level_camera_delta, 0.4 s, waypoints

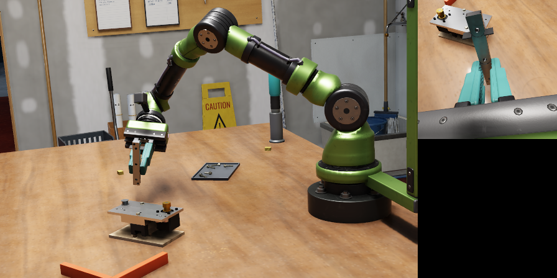R -181 359 1384, -17 52 -84, -98 -15 10, 14. Camera 455, -1 22 98, 100 7 0

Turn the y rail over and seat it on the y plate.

R500490438548473516486
